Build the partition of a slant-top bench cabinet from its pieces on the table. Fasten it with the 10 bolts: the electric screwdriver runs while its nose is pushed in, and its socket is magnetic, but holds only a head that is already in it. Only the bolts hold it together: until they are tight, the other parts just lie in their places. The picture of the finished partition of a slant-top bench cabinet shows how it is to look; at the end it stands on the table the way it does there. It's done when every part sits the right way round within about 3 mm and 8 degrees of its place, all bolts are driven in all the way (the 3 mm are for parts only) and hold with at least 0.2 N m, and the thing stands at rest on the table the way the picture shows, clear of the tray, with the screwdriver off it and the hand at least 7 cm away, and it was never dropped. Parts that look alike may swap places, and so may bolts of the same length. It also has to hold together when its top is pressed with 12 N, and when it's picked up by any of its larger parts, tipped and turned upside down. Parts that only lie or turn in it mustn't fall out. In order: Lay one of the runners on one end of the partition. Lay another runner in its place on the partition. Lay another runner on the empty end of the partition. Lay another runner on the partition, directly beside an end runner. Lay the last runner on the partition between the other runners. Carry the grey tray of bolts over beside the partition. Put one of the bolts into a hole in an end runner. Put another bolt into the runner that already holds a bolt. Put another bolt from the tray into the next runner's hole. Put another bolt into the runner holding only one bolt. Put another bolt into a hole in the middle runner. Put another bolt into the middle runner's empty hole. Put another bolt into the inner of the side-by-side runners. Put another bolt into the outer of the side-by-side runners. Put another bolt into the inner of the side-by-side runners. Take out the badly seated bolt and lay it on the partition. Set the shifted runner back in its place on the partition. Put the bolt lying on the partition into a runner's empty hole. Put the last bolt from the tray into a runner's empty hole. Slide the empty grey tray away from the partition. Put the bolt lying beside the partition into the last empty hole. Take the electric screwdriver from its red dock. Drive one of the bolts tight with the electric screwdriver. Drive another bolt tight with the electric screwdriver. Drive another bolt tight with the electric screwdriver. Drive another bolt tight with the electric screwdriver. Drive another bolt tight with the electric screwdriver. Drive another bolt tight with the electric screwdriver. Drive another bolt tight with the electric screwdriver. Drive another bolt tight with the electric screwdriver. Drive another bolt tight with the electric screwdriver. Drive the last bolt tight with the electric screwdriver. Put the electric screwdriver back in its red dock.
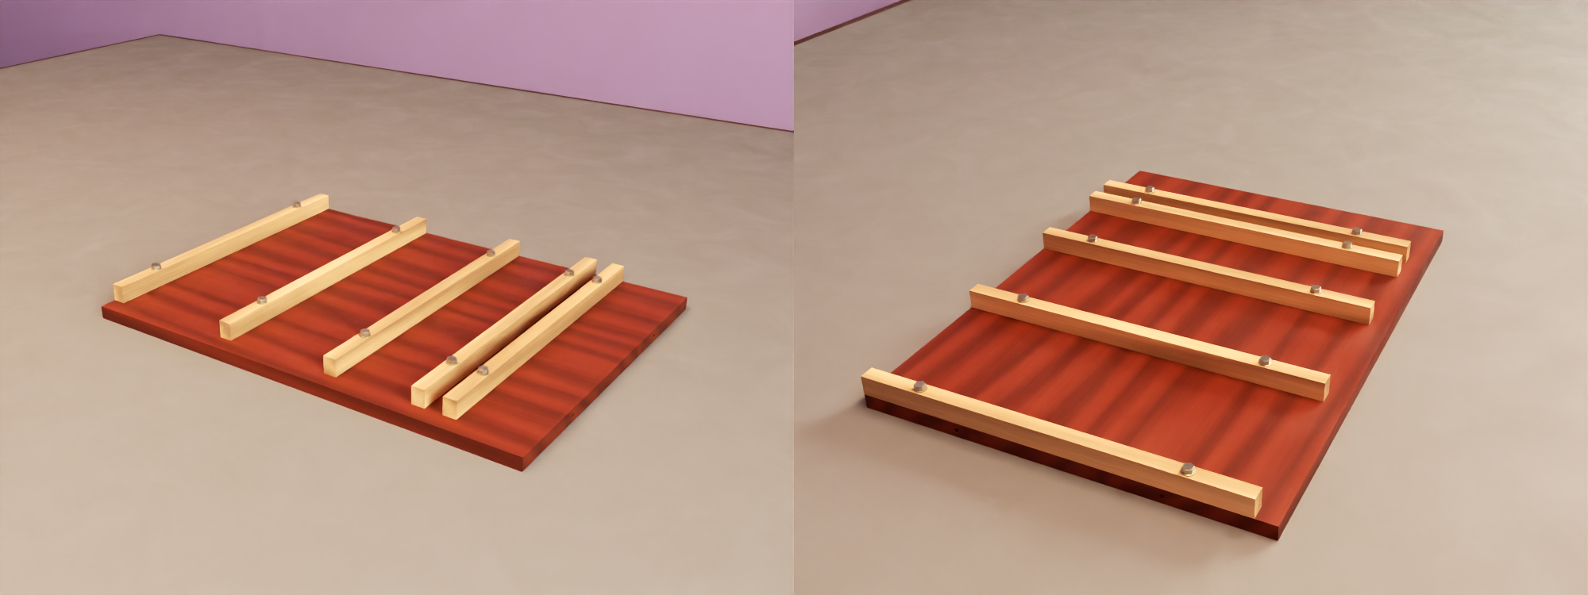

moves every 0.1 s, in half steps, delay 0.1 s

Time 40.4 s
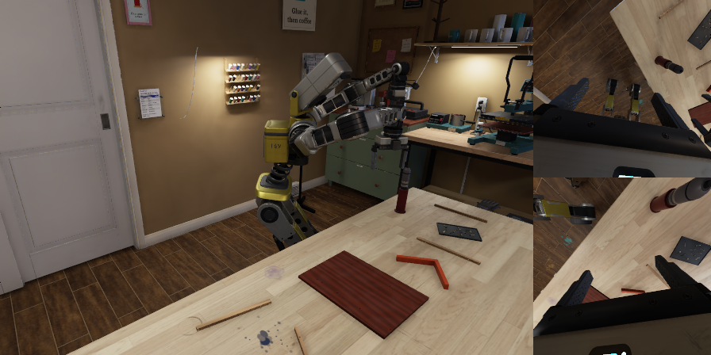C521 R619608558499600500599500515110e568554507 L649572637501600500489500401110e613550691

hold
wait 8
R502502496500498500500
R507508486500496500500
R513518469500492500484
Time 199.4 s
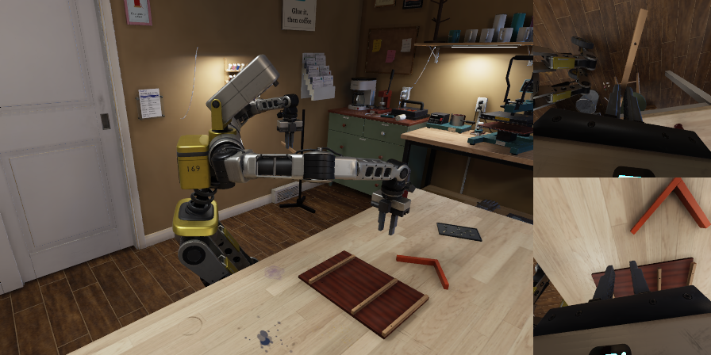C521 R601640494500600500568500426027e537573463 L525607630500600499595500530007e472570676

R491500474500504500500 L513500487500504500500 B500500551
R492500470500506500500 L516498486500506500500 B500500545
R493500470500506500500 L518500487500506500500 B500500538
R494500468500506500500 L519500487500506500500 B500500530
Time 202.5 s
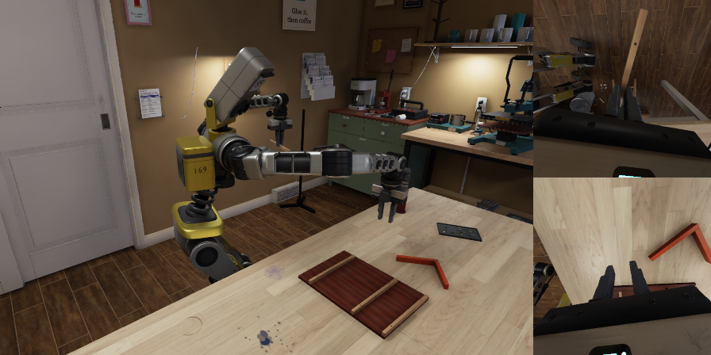C521 R606640511500600500575500434027e548572469 L516607638500600499592500540007e455565675

hold
hold
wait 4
R498500496
R496498486
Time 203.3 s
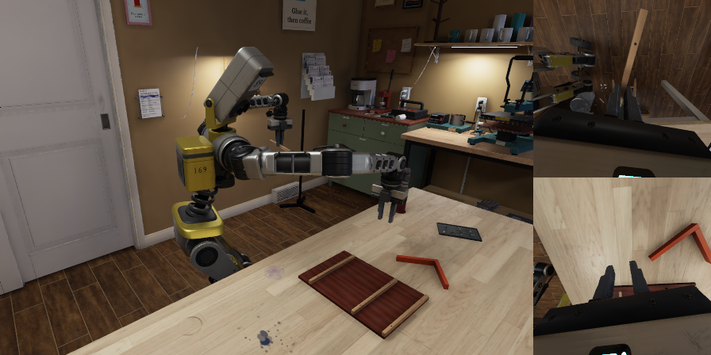C521 R606640511500600500575500434027e548572469 L516607638500600499592500540007e455565675

R492498468500502500503
R488498446500504500500
R484500428500506500490
R482500414500508500500
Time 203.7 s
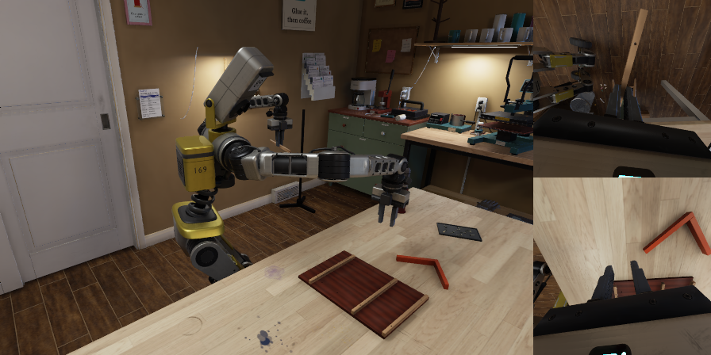C521 R604640502500600500574500432026e545573464 L516607638500600499592500540007e455565675

R483500405500508500497
R479498406500508500500
R475498408501508502500
R475498408501506502500
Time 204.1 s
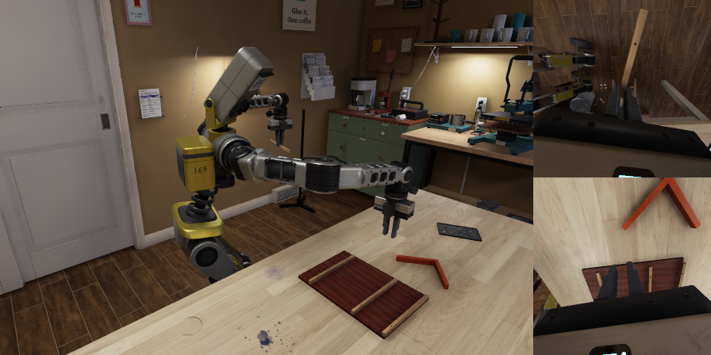C521 R600640482501600500570500428017e536575452 L516607638500600499592500540007e455565675

R475496403500506500500
R475494403498508501500
R477494407498508501503
R481496416500506500500
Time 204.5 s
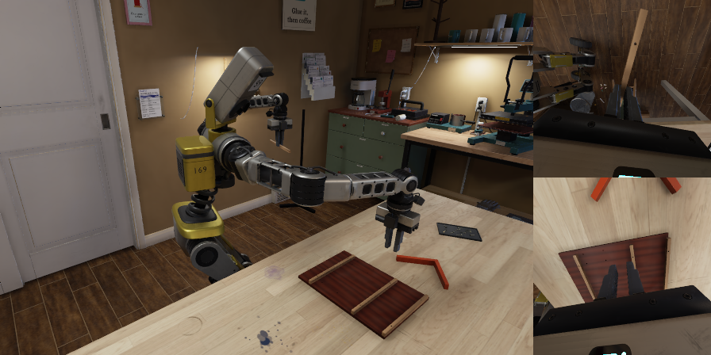C521 R594639459500600500565500424020e524580440 L516607638500600499592500540007e455565675

R484498428500506500495
R488498446
R493500466498502501500
R497500484
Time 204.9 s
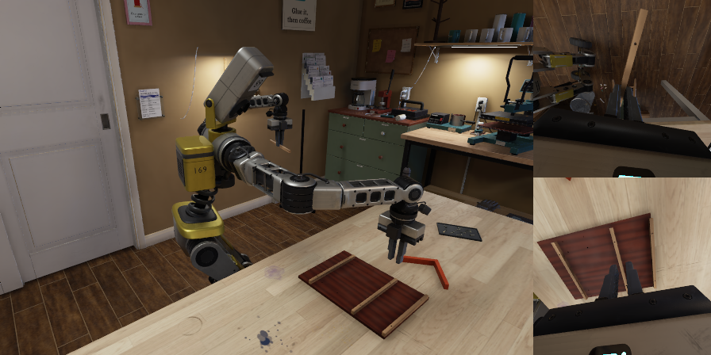C521 R591638447500600500563500422015e519582438 L516607638500600499592500540007e455565675

R498500496
hold
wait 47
R500504496
R502512486
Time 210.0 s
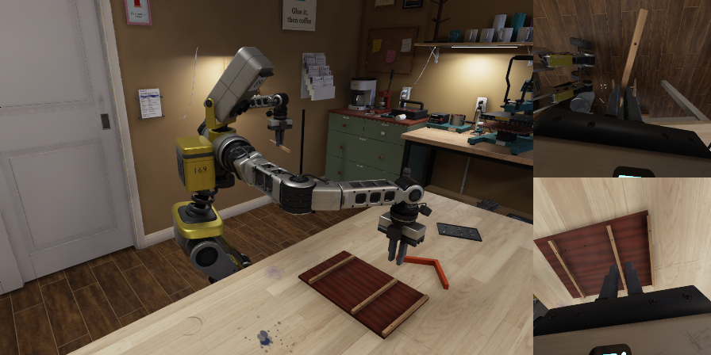C521 R591638446500600500563500422015e519582438 L516607638500600499592500540007e455565675

R506520475
R510530465
R509536456
R507542453500502500500
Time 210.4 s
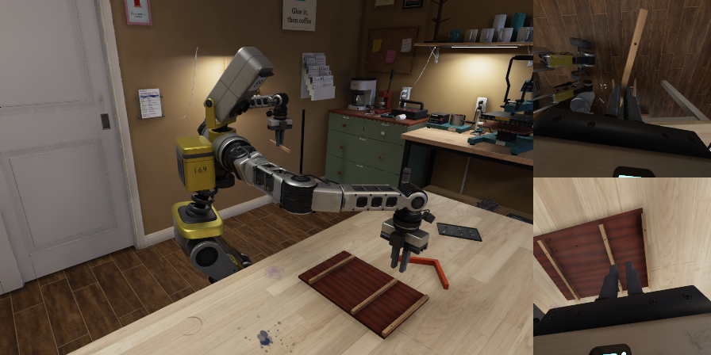C521 R592642441500600500563500422015e520583438 L516607638500600499592500540007e455565675

R507544453
R507542453
R506540455499500498500
R505538463
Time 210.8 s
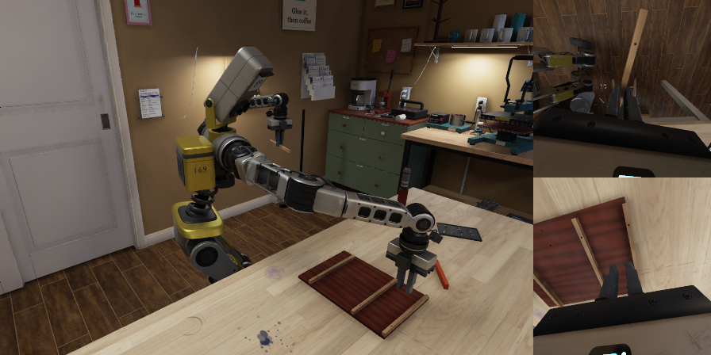C521 R594653430500600500562500421015e524583441 L516607638500600499592500540007e455565675

R502534471
R501528484
R502522495
R502518499
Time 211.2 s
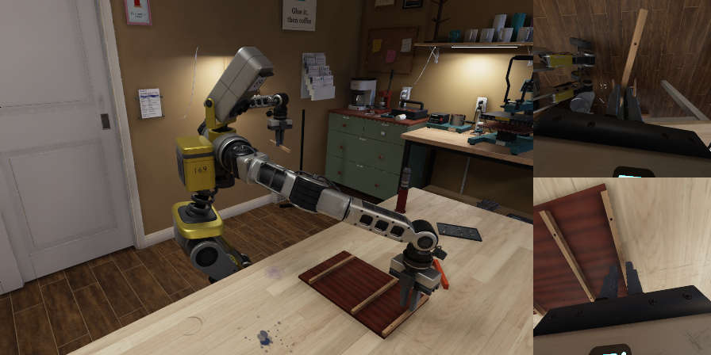C521 R594660424500600500562500421015e527585443 L516607638500600499592500540007e455565675

R499518498
R500514500
R503512501
R503510501
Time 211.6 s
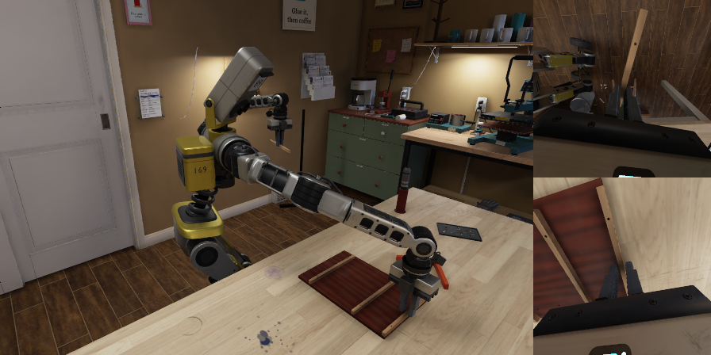C521 R594663424500600500562500421015e528585444 L516607638500600499592500540007e455565675

R500508500
R500506500
hold
hold
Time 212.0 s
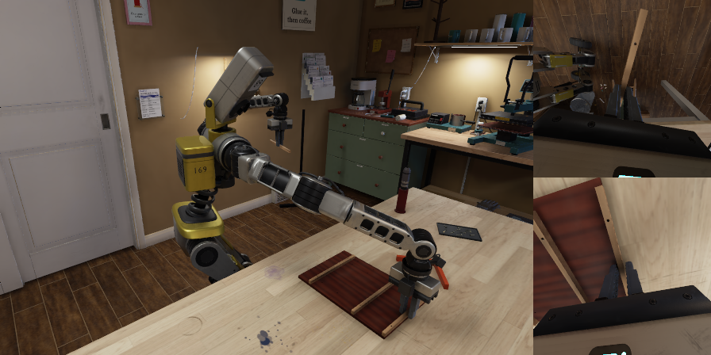C521 R595665424500600500562500421015e529586444 L516607638500600499592500540007e455565675

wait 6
R500500500500500500496
hold
R500500500500500500496
hold
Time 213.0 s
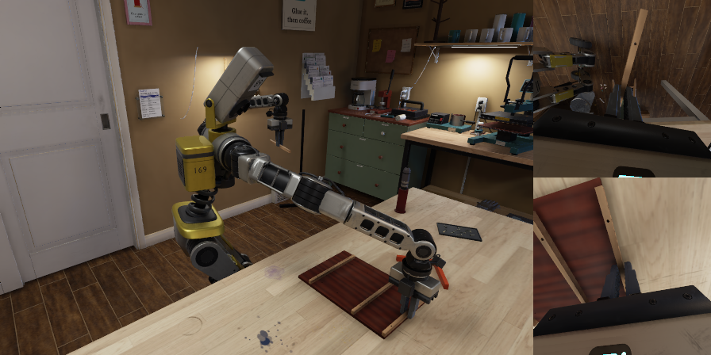C521 R595665424500600500562500421008e529586444 L516607638500600499592500540007e455565675

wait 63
R500498500
R500492500
R500486500
R500482500
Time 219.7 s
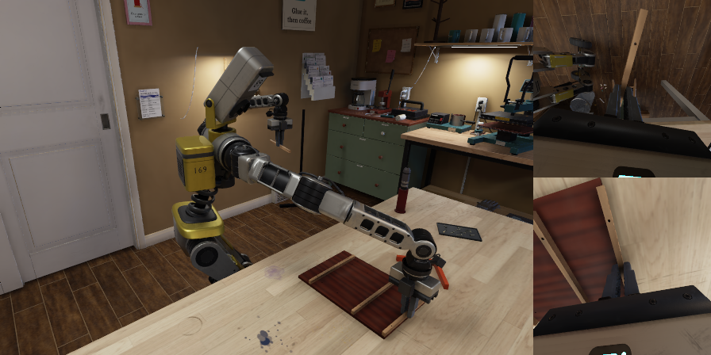C521 R595664424500600500562500421008e529586444 L516607638500600499592500540007e455565675

R498482501
R498484505
R495486509
R492488510
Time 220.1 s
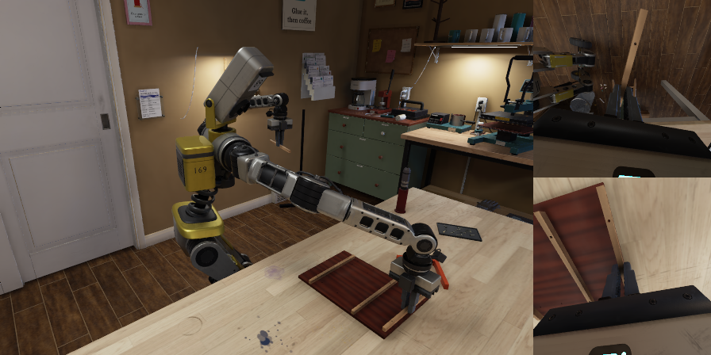C521 R594660425500600500562500421008e526584442 L516607638500600499592500540007e455565675

R490488511500498500500
R492490510
R493494508
hold
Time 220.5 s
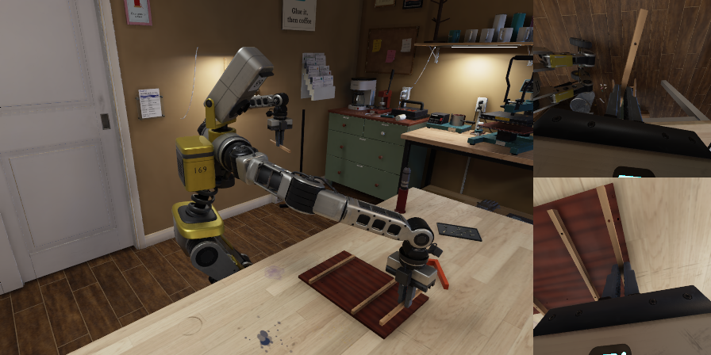C521 R592658427501600500563499422008e523584440 L516607638500600499592500540007e455565675

hold
hold
hold
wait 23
R502502499
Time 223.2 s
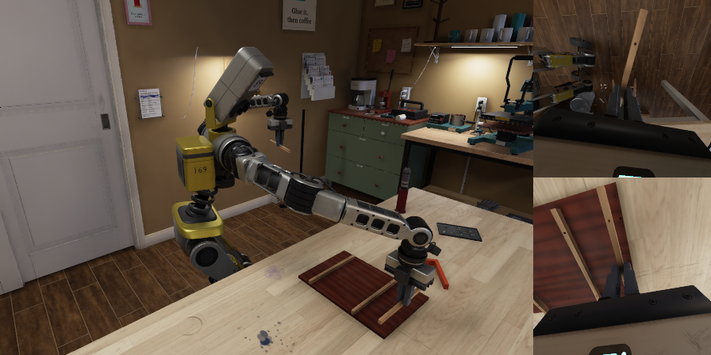C521 R592658428500600500563500422008e523584440 L516607638500600499592500540007e455565675

R503504497
R505510491
R508514490499500503500
R508516490
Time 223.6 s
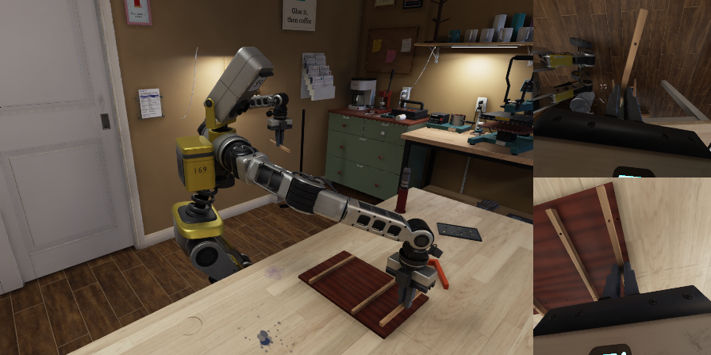C521 R593659426500600500563500422008e524584441 L516607638500600499592500540007e455565675

R509518491
R504518494
R502516499
R503512501
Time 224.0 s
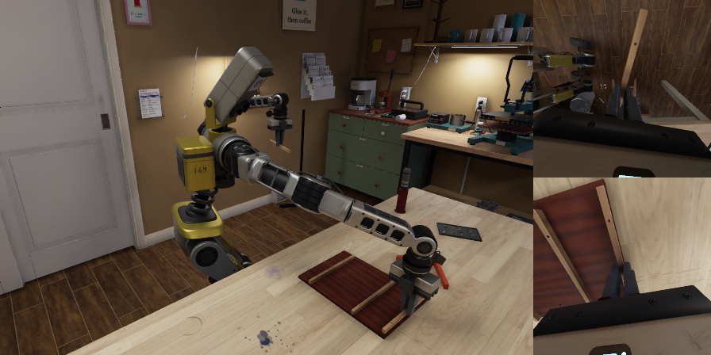C521 R594663425499600499563500422008e529586444 L516607638500600499592500540007e455565675

R500510500
R500508500
R498506501
R500506500
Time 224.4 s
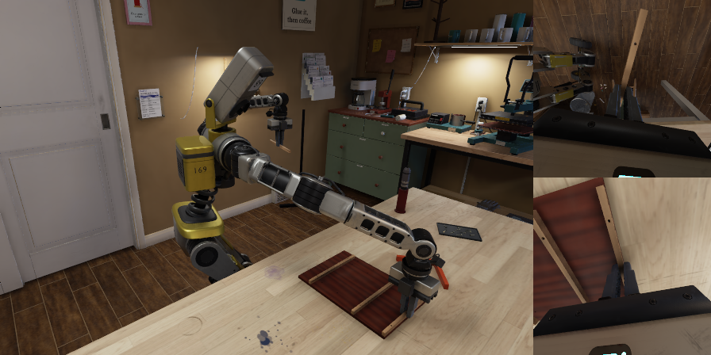C521 R594665425499600499563500422008e529586445 L515607638500600499592500540007e455565675

hold
hold
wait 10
R501504502500500500507
hold
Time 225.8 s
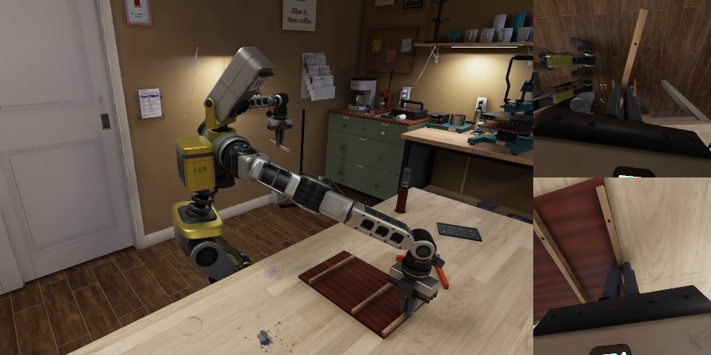C521 R594665425499600499563500422010e529586445 L515607638500600499592500540007e455565675

hold
hold
R500500500
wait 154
R500498500
R500492500
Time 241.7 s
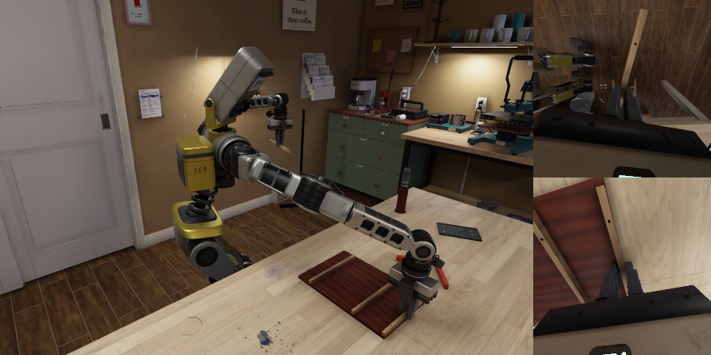C521 R594666425499600499563500422015e529586445 L516607638500600499592500540007e455565675

R500484500
R498472501
R496462506
R492456526
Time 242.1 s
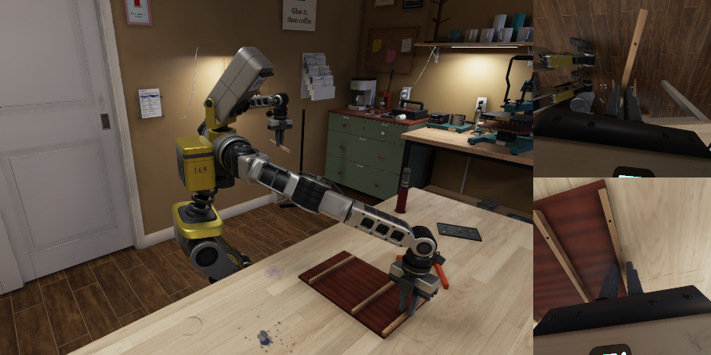C521 R594661425499600499563500422015e527585443 L516607638500600499592500540007e455565675

R486454546
R477454565
R471456581
R470458593
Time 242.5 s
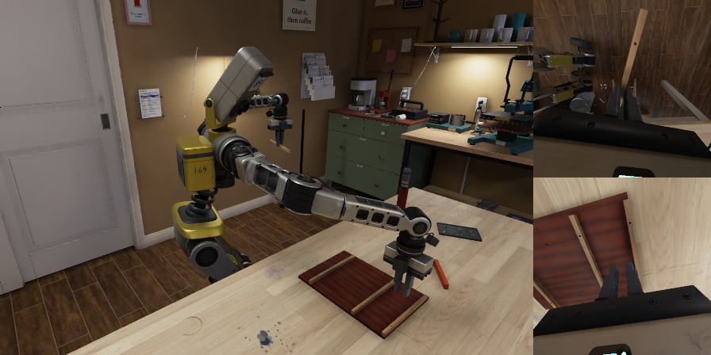C521 R591652435500600499563500422015e520584438 L516607638500600499592500540007e455565675

R470462597
R471462595
R472460592
R472458592
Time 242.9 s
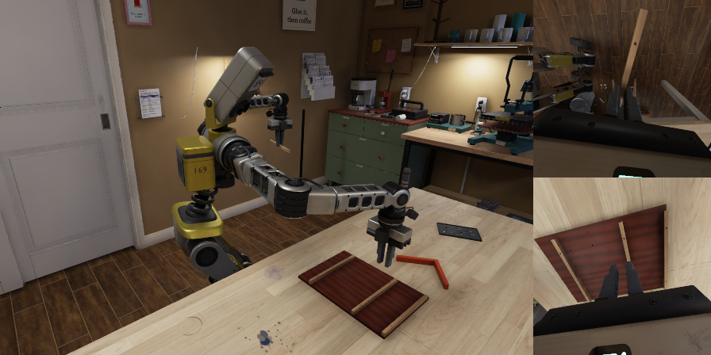C521 R585643455500600499563499422015e515584436 L516607638500600499592500540007e455565675

R472458597
R473460598
R473462598
R470460597
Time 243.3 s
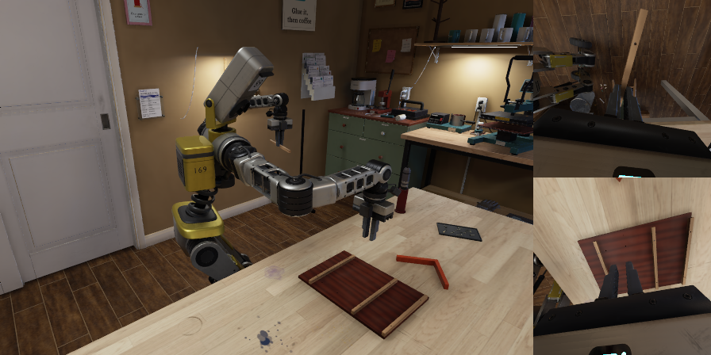C521 R578633478500600499563499422015e520582438 L516607638500600500592500540007e455565675

R467458595e532476521
R468460594
R472460597503500501500
R472460597e545464541
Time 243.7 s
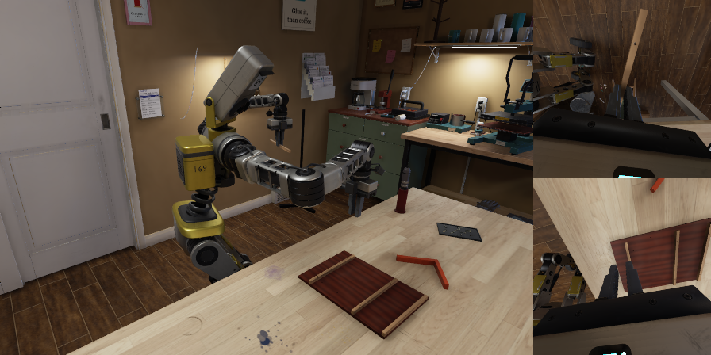C521 R572625496500600499563499422015e526578442 L516607638500600500592500540007e455565675

R469456596
R469454591
R471458586
R476462582502500499500
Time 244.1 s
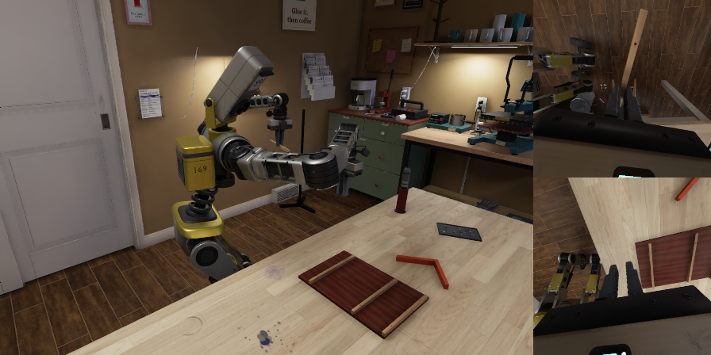C521 R565616517500600500563500422015e536570452 L515607638500600499592500540007e455565675

R479466574e530462555
R482474557
R489484538
R495494518
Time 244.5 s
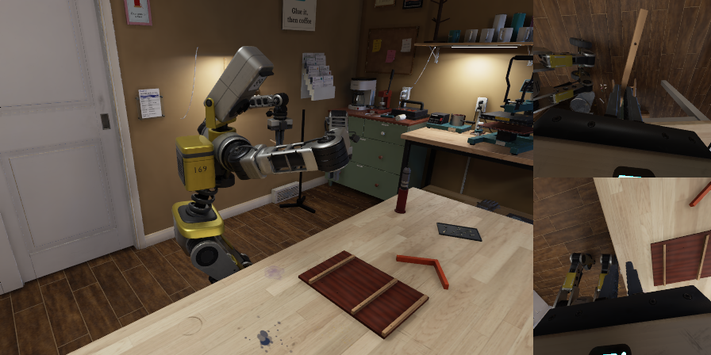C521 R560608533500600500563500422015e543563463 L516607638500600500592500540007e455565675

R498500505
hold
R500500500
hold
B500500499
R501500497 L502500499 B500500495
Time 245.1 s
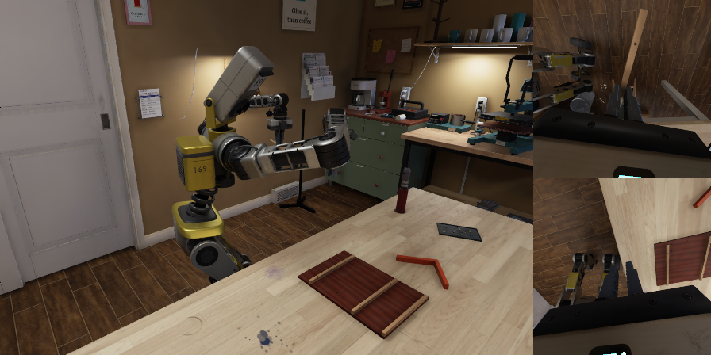C521 R560607535500600500563500422015e543562465 L516607638500600499592500540007e455565675

R499500489500502500500 L508500494500502500500 B500500487
R498500481500504500500 L515500489500506500500 B500500479
R497500475500506500500 L518500482500508500500 B500500471
R495500473500508500500 L520500481500506500500 B500500464
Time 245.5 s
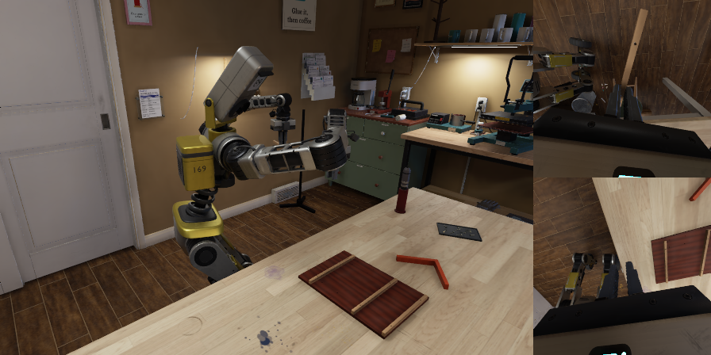C521 R559607529500600500559500419015e539563460 L520607634500600499594500535007e461565674

R493500474500508500500 L522500482500506500500 B500500456
R492500474500506500500 L520500482500506500500 B500500450
R492500476500506500500 L516500481500506500500 B500500444
R493500478500506500500 L514500481499506498500 B500500438
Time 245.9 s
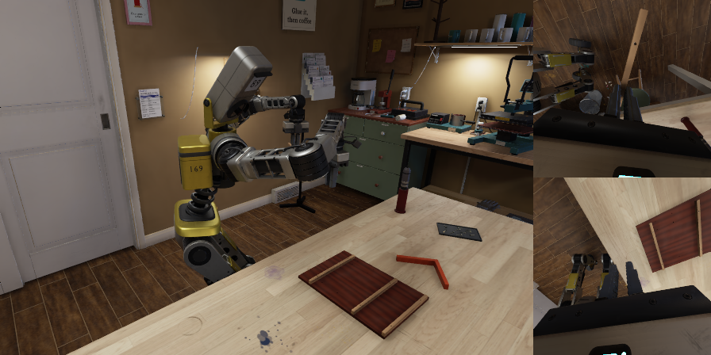C521 R554607510500600501543500410015e524564445 L535607620499600499598501518007e483564669

R490500480498506501500 L513500480500506497500 B500500432
R490500482 L512498483502506499500 B500500428
R491500484500504500500 L508498485500504500500 B500500425
R491500489500504500500 L505500489500504500500 B500500422
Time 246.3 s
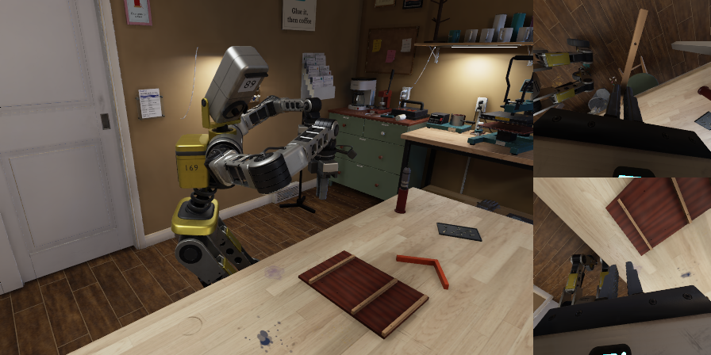C521 R539608482500600500517500401015e490566426 L551607593500600500599500490007e516563652

R492500491500504500500 L504500490 B500500419
R493500492 L503500490500502500500 B500500418
R494500494 B500500418
L499500497500502500500 B500500418
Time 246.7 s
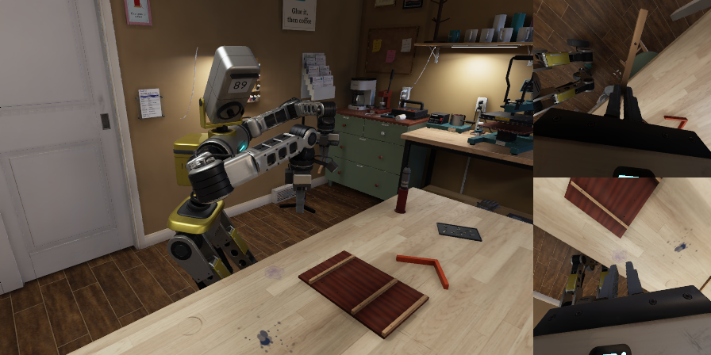C521 R521608463500600500493500400015e464567420 L559607568500600500594500467007e535563636

B500500419
B500500420
R503500503 L501500504 B500500423
R507500504 L502500509500498500500 B500500427
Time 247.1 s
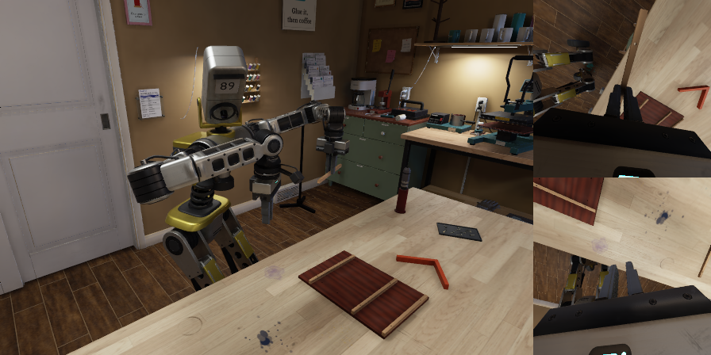C521 R497608448500600500468500405015e432567420 L560607540500600500583500444007e554563611

R509500504500498500500 L502500511498496500500 B500500431
R512500504500496500500 L502500512498496500500 B500500435
R513498506500496500500 L502498514500496500500 B500500440
R518498505500496500500 L505500516500496500500 B500500447
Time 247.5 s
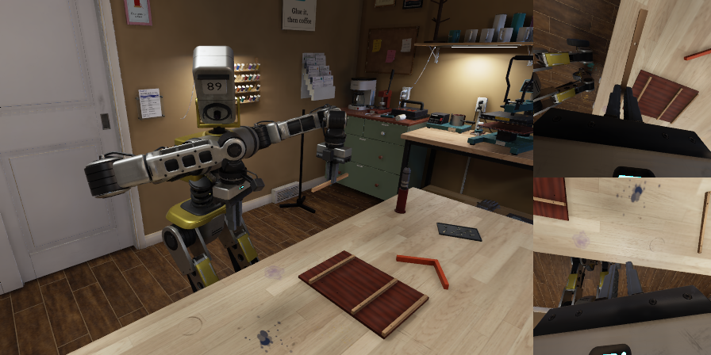C521 R476608440500600500450500413015e407567427 L556607519500600499570500429007e565563590

R520500504500496500500 L506500518500496500500 B500500453
R522500506500494500500 L508500522500494500500 B500500460
R522500505500494500500 L509500522500494500500 B500500467
R524500504500494500500 L510500523500494500500 B500500475
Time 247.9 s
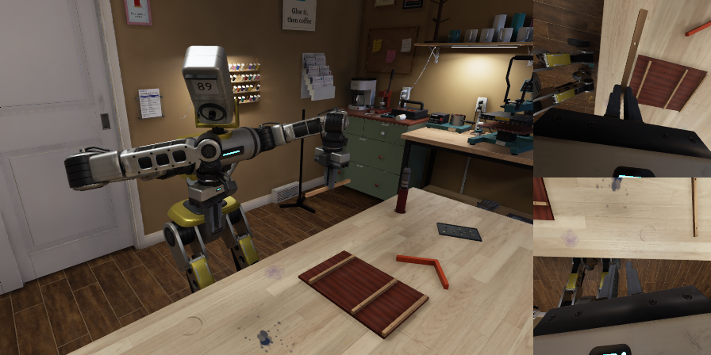C521 R464607438500600500440501420015e392565434 L552607507500600500562500421007e571564575

R526500503500492500500 L509500525500492500500 B500500483
R529500504500492500500e526486497 L509500527500492500500 B500500491
R527500504500494500500 L510500525500494500500
R523500503498494500500 L509500523502494500500
